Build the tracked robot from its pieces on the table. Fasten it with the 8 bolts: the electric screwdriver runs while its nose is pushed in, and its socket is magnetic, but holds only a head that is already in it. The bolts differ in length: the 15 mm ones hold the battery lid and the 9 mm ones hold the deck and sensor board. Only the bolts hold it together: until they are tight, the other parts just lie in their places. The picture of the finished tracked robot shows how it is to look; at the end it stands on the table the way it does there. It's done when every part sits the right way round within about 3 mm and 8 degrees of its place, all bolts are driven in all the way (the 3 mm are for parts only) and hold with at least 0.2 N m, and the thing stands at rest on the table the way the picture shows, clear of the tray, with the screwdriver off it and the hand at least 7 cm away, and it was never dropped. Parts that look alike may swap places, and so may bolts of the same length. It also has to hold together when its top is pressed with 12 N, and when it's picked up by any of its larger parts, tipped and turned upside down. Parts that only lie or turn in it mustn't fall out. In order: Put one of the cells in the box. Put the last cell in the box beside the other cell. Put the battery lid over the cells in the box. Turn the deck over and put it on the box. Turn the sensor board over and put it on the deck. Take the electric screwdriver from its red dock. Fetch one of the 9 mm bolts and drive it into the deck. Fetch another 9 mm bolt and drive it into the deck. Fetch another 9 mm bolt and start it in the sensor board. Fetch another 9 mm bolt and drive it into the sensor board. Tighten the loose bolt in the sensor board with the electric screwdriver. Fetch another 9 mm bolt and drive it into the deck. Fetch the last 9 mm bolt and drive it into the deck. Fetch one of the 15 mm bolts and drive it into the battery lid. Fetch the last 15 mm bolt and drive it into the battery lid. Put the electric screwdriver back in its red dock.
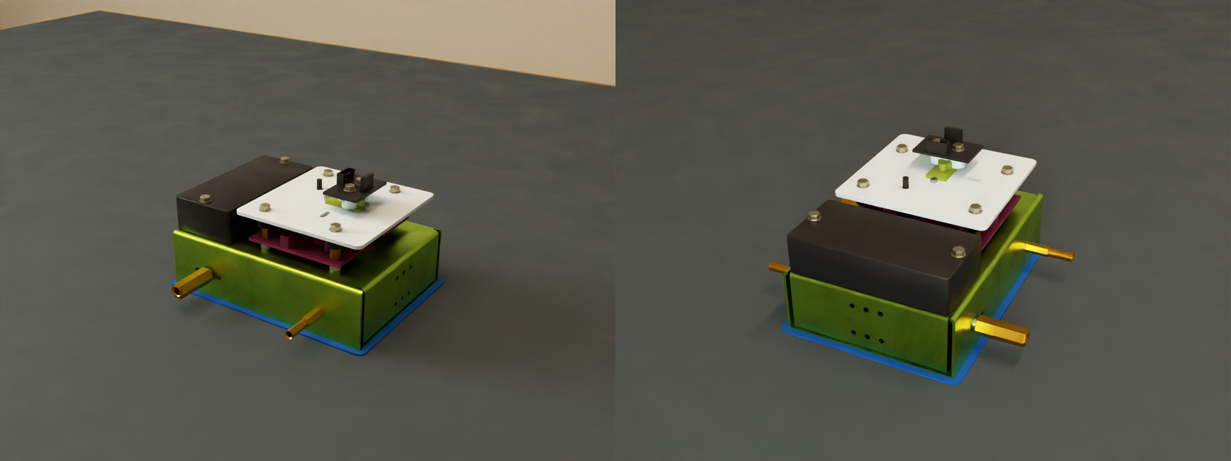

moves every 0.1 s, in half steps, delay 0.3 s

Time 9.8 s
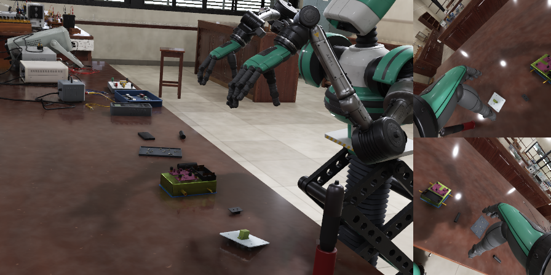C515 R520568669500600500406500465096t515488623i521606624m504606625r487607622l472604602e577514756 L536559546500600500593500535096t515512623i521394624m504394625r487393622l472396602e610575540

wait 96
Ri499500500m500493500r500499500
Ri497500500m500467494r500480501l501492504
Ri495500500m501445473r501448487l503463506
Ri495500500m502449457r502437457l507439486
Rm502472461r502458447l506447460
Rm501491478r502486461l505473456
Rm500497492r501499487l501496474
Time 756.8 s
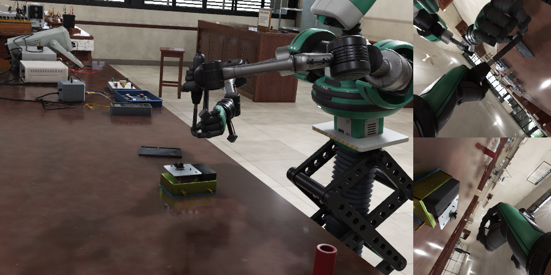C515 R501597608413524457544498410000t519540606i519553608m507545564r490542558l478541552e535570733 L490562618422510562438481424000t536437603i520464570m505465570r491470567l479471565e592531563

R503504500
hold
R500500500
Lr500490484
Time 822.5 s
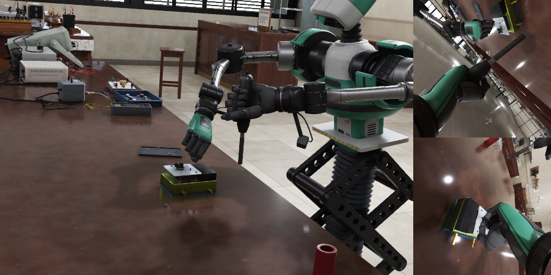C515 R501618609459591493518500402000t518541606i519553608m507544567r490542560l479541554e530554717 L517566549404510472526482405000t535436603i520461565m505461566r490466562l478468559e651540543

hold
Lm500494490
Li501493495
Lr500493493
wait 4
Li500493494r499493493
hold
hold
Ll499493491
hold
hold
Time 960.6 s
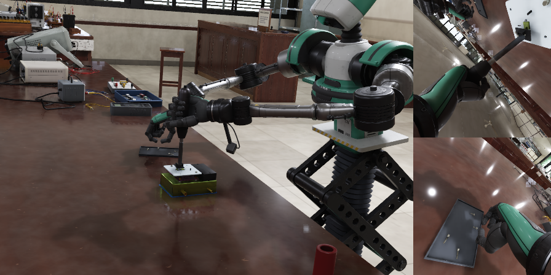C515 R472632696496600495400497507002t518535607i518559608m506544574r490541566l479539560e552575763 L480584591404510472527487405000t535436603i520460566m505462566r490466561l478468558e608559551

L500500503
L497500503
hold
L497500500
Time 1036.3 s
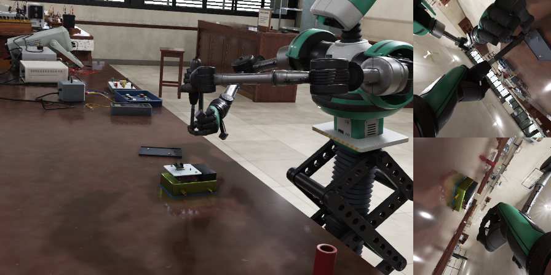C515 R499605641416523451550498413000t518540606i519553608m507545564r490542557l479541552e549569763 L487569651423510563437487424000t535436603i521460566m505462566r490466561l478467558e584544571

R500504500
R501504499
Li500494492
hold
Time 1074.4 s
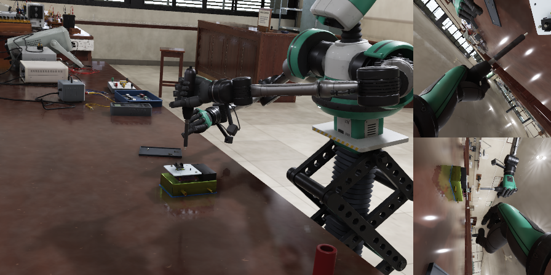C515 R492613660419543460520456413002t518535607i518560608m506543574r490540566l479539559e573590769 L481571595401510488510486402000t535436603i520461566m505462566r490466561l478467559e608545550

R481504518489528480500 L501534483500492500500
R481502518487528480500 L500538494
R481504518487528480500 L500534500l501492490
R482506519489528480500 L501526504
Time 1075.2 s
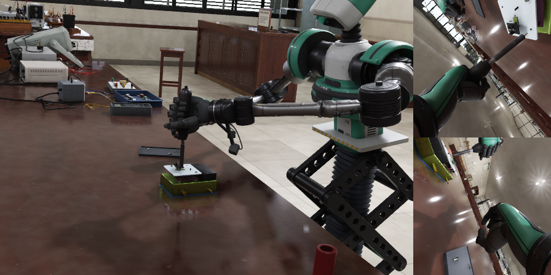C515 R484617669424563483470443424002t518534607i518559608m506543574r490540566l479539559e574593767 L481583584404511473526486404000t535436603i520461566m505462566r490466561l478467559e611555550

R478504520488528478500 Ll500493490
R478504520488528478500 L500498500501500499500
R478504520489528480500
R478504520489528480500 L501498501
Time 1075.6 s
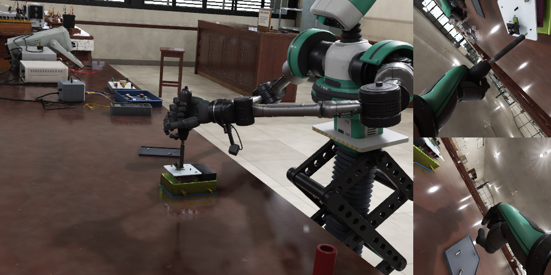C515 R478618674433574492444444439002t518534607i518559608m506543574r490540566l479539559e572595764 L481583584404510472526485405000t535436603i520461566m505462566r490466561l478467559e611556550

R478506520489528480500
R478506520488526478500 Lm500492494
R478504520488526478500
R478506520491528478500
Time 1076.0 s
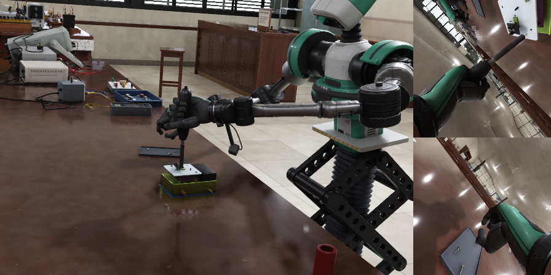C515 R474620679445583498425450457002t518534607i518559608m506543574r490540566l479539559e570598759 L481583585404511473526486404000t535436603i520461566m505462566r490466561l478467558e611556550

R478506520491528478500
R477504522489528480500 Li500494493
R477506522489526480500
R478506520488526478500
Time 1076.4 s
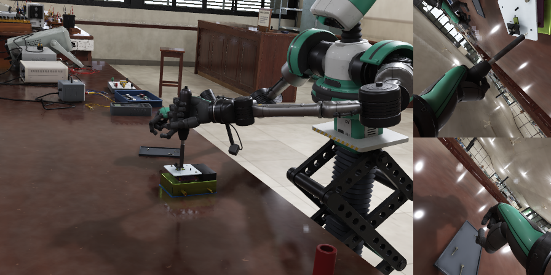C515 R470622683459591501411460477002t518534607i518559608m506543574r490540566l479539559e567600753 L481583584404511472526486404000t535436603i520461566m506462566r490466561l478467559e611556550

R477506522488528478500
R479512522489526480500
R482520519492524483500
R487528515493518487500 Lm500493493
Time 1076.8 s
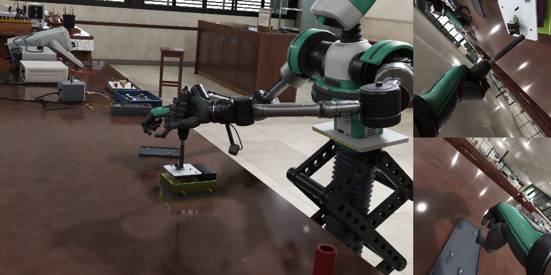C515 R466624687472596499404472496002t518534607i518559608m506543574r490540566l479539559e564601748 L481583584404511472526486404000t535436603i520460566m506462566r490466561l478467559e611556550

R494532508
R498526504499502499500 Li500494492
R501514501
hold
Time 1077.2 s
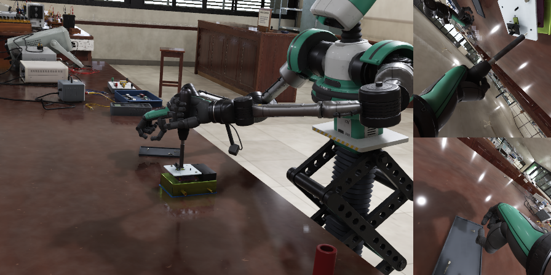C515 R463629691483599497402484512002t518534607i518559608m506543574r490540566l479539559e561601742 L481583584404511472526486404000t535436603i520460566m506462566r490466561l478467559e611556550

hold
hold
hold
hold
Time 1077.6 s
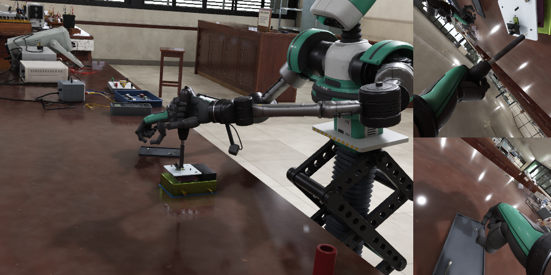C515 R463632691484599497402484512002t518534607i518559608m506543574r490540566l479539559e561602742 L481583584404511473526486404000t535436603i520461566m506462566r490466561l478467558e611556550

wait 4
Li501494492
hold
hold
Ll500492491
hold
hold
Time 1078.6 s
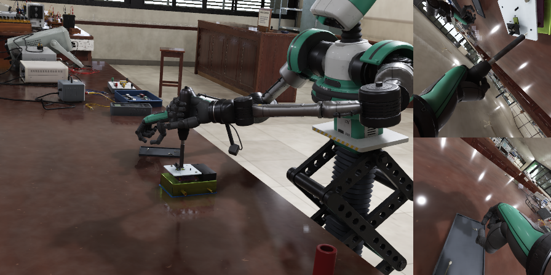C515 R463632691483599497402484512002t518534607i518559608m506543574r490540566l479539559e561602742 L481583584404511473526486404000t535436603i520461566m506462566r491466561l478467558e611556550

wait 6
Lm499492494
hold
hold
hold
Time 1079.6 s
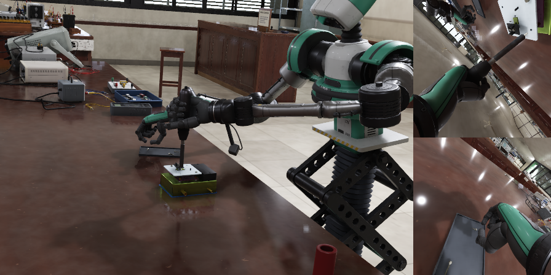C515 R463632691483599497402484512002t518534607i518559608m506543574r490540566l479539559e561602742 L481583584404511473526486404000t535436603i520461566m506462566r490466561l478467559e611556550

Ll500493490
hold
Li500494493
hold
Lm500492493
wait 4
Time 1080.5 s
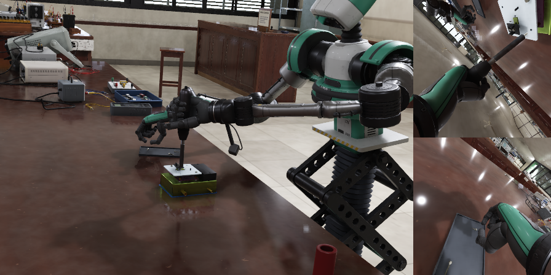C515 R463632691483599497402484512002t518534607i518559608m506543574r490540566l479539559e561602742 L481583584404511473526486404000t535436603i520460566m505462566r490466561l478467559e611556550

hold
hold
hold
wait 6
Lm500493493
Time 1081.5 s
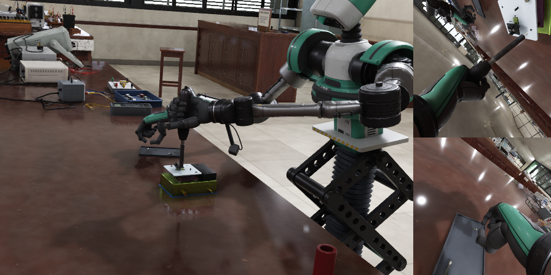C515 R463632691483599497402484512002t518534607i518559608m506543574r490540566l479539559e561602742 L481583584404511473526486404000t535436603i520460566m505462566r490466561l478467559e611556550

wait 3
L501502501l501492490
L501506501
L499508501
L499506501i501494492
L501504501
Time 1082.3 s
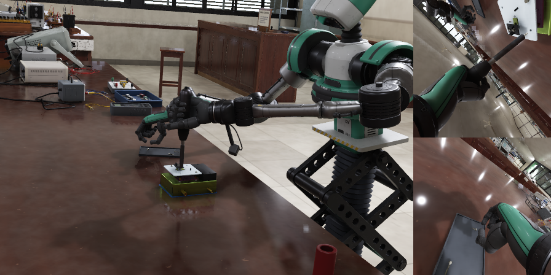C515 R463632691483599497402484512002t518534607i518559608m506543574r490540566l479539559e561602742 L481584585404511473526486404000t535436603i520460566m505462566r490466561l478467559e611557550

L504504502
L503502500
L501502501m500492494
L501504501i500494492l500493490
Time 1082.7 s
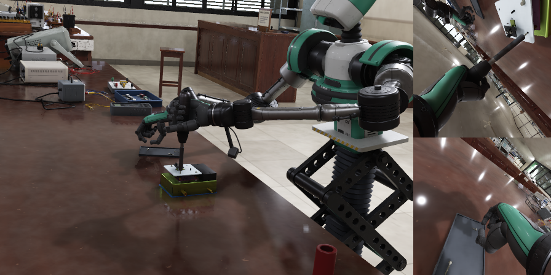C515 R463632691483599497402484512002t518534607i518559608m506543574r490540566l479539559e561602742 L480586585404511473526486404000t535436603i521461566m505462566r491466561l478467559e611558550

L501504501
L501504501
L500504500
L501498501
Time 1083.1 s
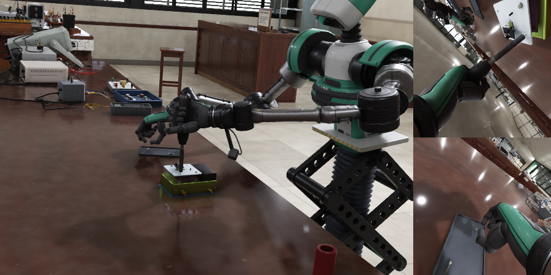C515 R463632691483599497402484512002t518534607i518559608m506543574r490540566l479539559e561602742 L480587585404511472526486404000t535436603i520461566m506462566r491466561l478467559e611559550

hold
hold
hold
hold
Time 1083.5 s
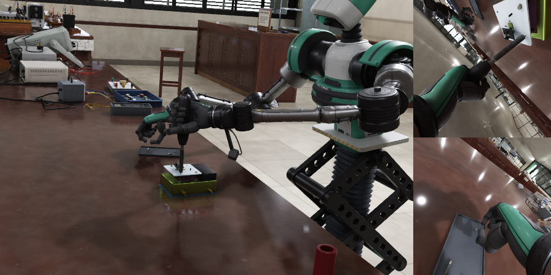C515 R463632691483599497402484512002t518534607i518559608m506543574r490540566l479539559e561602742 L480587585404511473526486404000t535436603i520461566m506462566r490466561l478467558e611559550

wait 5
Lm500493493
hold
L501498499
hold
hold
L501500499
L502500496
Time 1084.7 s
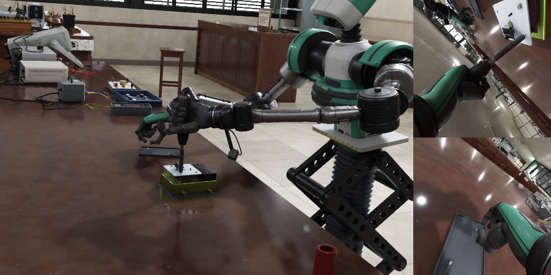C515 R463632691483599497402484512002t518534607i518559608m506543574r490540566l479539559e561602742 L480587585404511473526486404000t535436603i520461566m506462566r491466561l478467558e611559550

L503502497
hold
L504500502
Lm499492494
L503502503l500492491
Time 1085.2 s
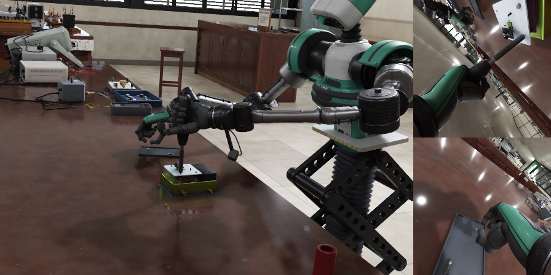C515 R463632691483599497402484512002t518534607i518559608m506543574r490540566l479539559e561602742 L481587584404511472526486404000t535436603i520461566m506462566r491466561l478468558e611560550

L503500506
hold
L500500503
L500500503
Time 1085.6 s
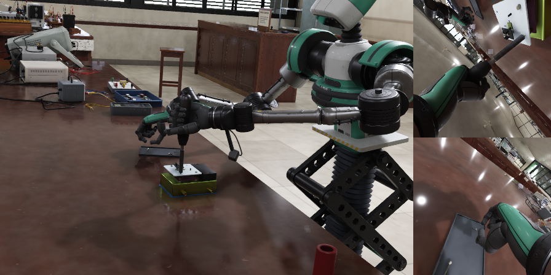C515 R463632691483599497402484512002t518534607i518559608m506543574r490540566l479539559e561602742 L481587584404510472526486404000t535436603i520461566m505462566r490466561l478467558e611560550

L499500501
hold
L499498499
Lm500493493
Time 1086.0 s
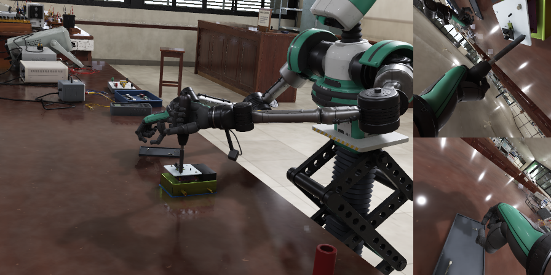C515 R463632691483599497402484512002t518534607i518559608m506543574r490540566l479539559e561602742 L481587585404511472526486404000t535436603i520461566m505462566r490466561l478467559e611559550

hold
L503498497
Li501494493
L504498499
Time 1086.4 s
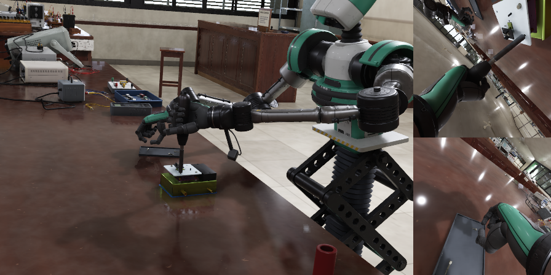C515 R463632691483599497402484512002t518534607i518559608m506543574r490540566l479539559e561602742 L480587585404511473526486404000t535436603i520461566m505462566r490466561l478467559e610559550

hold
hold
L503500503
L501500504
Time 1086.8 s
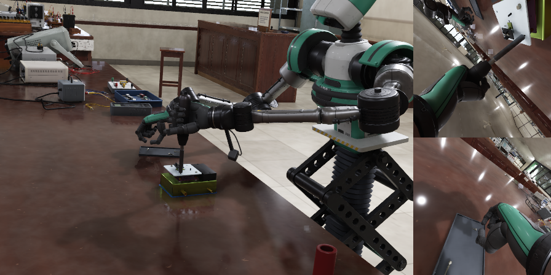C515 R463632691483599497402484512002t518534607i518559608m506543574r490540566l479539559e561602742 L481587584404511472526486404000t535436603i521460566m505462566r490466561l478467559e611559550

L500500503i500494492
Ll500493490
hold
hold
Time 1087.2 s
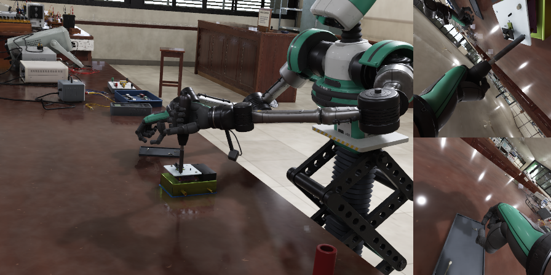C515 R463632691483599497402484512002t518534607i518559608m506543574r490540566l479539559e561602742 L481587585404510472526486404000t535436603i521460566m505462566r490466561l478467559e611560550

Lm500492493
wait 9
Ll501492490
hold
hold
hold
hold
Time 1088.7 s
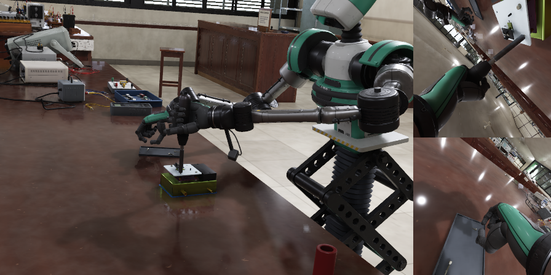C515 R463632691483599497402484512002t518534607i518559608m506543574r490540566l479539559e561602742 L480587585404511473526486404000t535436603i520461566m506462566r490466561l478467558e611559550

Lm500492494
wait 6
Ll500493490
hold
hold
Lm500493493
hold
hold
hold
hold
Lr500492493
hold
hold
L500502500
L500504500
L500506500
L500506500
Ll500492491
L500506500r499493493
hold
L500506500
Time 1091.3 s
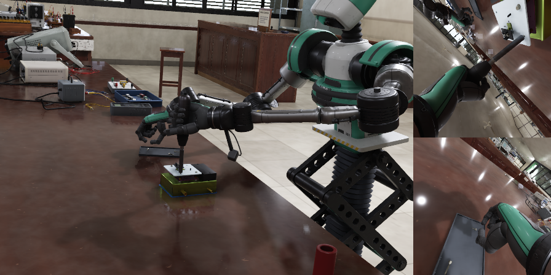C515 R463631691483599497402484512002t518534607i518559608m506543574r490540566l479539559e561602742 L480587585404511473526486404000t535436603i520461566m506462566r491466561l478467558e610559551

L500506500
hold
L500506500
Li501494492
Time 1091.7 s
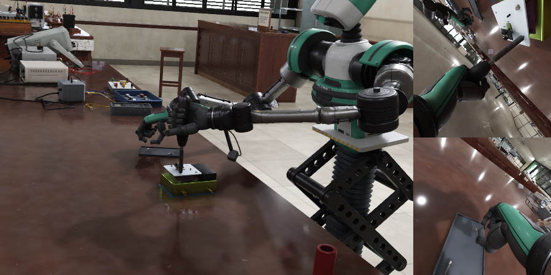C515 R463631691483599497402484512002t518534607i518559608m506543574r490540566l479539559e561602742 L480588585404511473526486404000t535436603i520461566m506462566r491466561l478467559e610559551

hold
L501506501
hold
L500508500
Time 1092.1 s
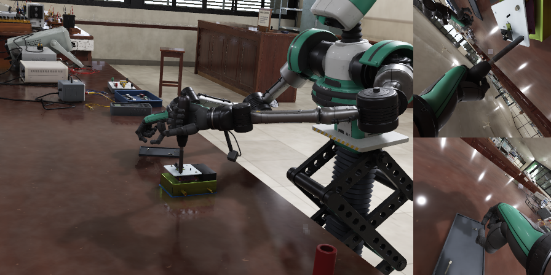C515 R463631691483599497402484512002t518534607i518559608m506543574r490540566l479539559e561602742 L480588585405512473526486404000t535436603i520461566m506462566r491466561l478467559e610559551

Lr499493493
hold
Lm499492494
Ll500493490
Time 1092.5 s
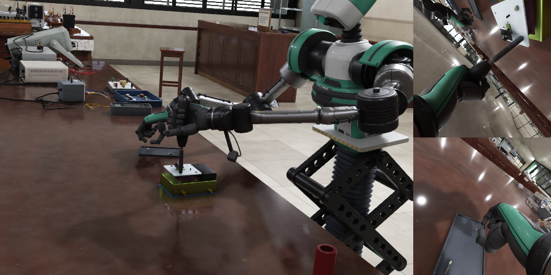C515 R463631691483599497402484512002t518534607i518559608m506543574r490540566l479539559e561602742 L480588585404511473526486404000t535436603i521461566m506462566r491466561l478467559e610560551

hold
Li500494492
L501506501
Lm500492494
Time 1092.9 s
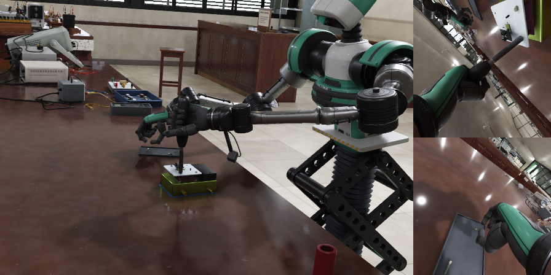C515 R463631691483599497402484512002t518534607i518559608m506543574r490540566l479539559e561602742 L480588585405512473526486404000t535436603i520461566m505462566r490466561l477467559e610560551

hold
L500506500
Ll501492490
hold
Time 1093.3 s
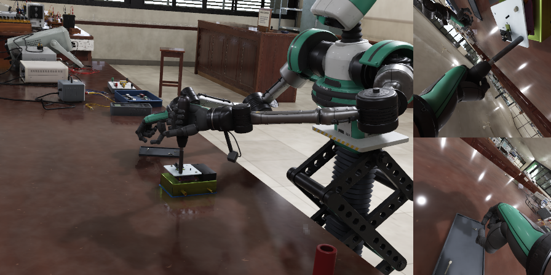C515 R463631691483599497402484512002t518534607i518559608m506543574r490540566l479539559e561602742 L480589585405512473526486404000t535436603i520461566m505462566r490466561l477467559e610560551

L501506501
hold
L500508500
Lm500493493
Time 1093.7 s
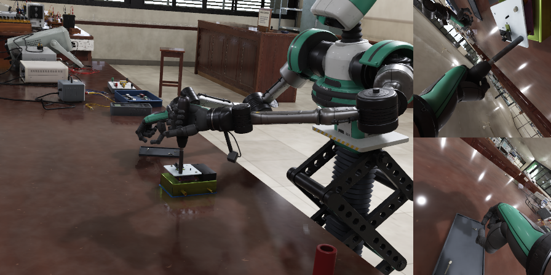C515 R463631691483599497402484512002t518534607i518559608m506543574r490540566l479539559e561602742 L480589585405512473526486404000t535436603i520461566m505462566r490466561l478467559e610560551

hold
hold
L501506501r499492494
hold
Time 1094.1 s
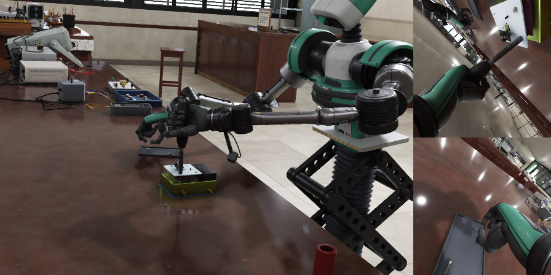C515 R463631691483599497402484512002t518534607i518559608m506543574r490540566l479539559e561602742 L480589585405512473526486404000t535436603i520461566m505462566r490466561l478467559e610560551

Li501494493
hold
L500508500
hold
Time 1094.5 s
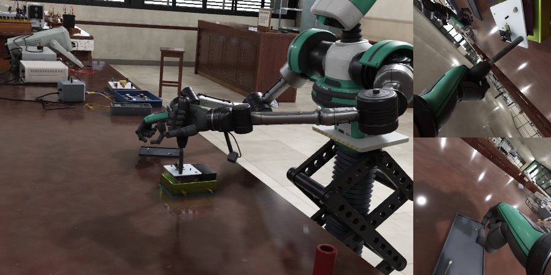C515 R463631691483599497402484512002t518534607i518559608m506543574r490540566l479539559e561602742 L480589585405512472526486404000t535436603i520461566m505462566r490466561l478467558e610560551

hold
Lm501492494
hold
hold
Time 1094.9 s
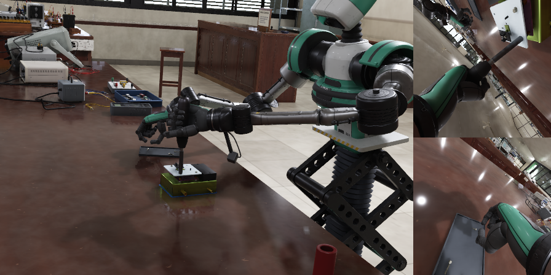C515 R463631691483599497402484512002t518534607i518559608m506543574r490540566l479539559e561602742 L480589585405512473526486404000t535436603i520461566m505462566r490466561l478467558e610560551

Li500494493m500492494
L501506501
L501500501l500492491
L504494502
L504486502
L503480500
L501472501m499492493
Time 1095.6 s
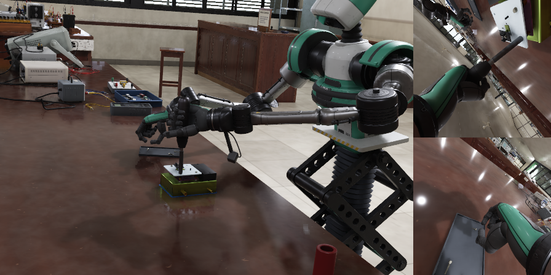C515 R463631691483599497402484512002t518534607i518559608m506543574r490540566l479539559e561602742 L480589585405512473526486404000t535436603i520461566m506462566r490466562l478467559e610560551

L501468501
L501482501l500493490
hold
hold
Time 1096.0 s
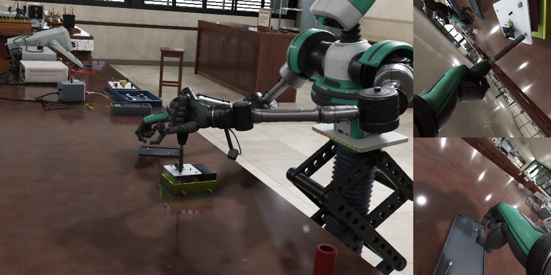C515 R463631691483599497402484512002t518534607i518559608m506543574r490540566l479539559e561602742 L480585585404510473526486404000t535436603i520460566m506462566r490465562l478467559e611557550

Lr500493493
Li500494492
Lm500493493
hold
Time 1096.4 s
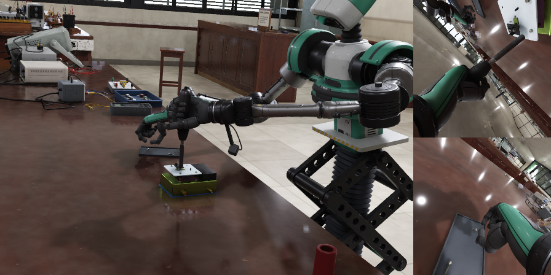C515 R463632691483599497402484512002t518534607i518559608m506543574r490540566l479539559e561602742 L480583585404511473526486404000t535436603i520460566m505462566r490465562l478467559e611556550

hold
Li501494492
hold
Lr499493492
hold
hold
Lr499493493
hold
hold
Li500494492
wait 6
Lm500492494
hold
hold
hold
hold
L503488500
L501474499
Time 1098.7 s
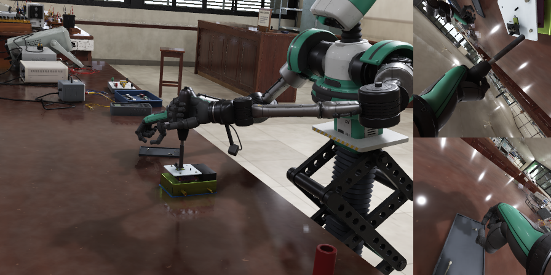C515 R463632691483599497402484512002t518534607i518559608m506543574r490540566l479539559e561602742 L480583585404511473526486404000t535436603i520461566m506462566r491466561l478467559e611556550

L501462507501502499500
L502456520501506499500
L505462544499516499500
L509476568499526499500l501493490
L510488584501530499500
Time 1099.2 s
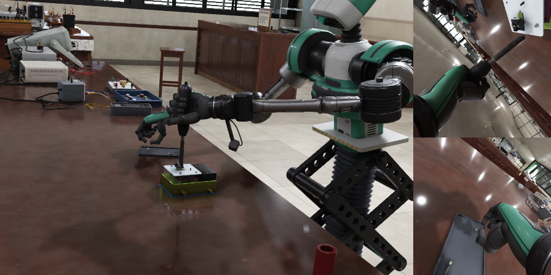C515 R463632691483599497402484512002t518534607i518559608m506543574r490540566l479539559e561602742 L480579585404511473525486404000t535436603i520461566m506462566r491466561l478467559e610552549

L508492588501532499500
L508490588501532499500
L509488587501534499500
L507486587500534500500
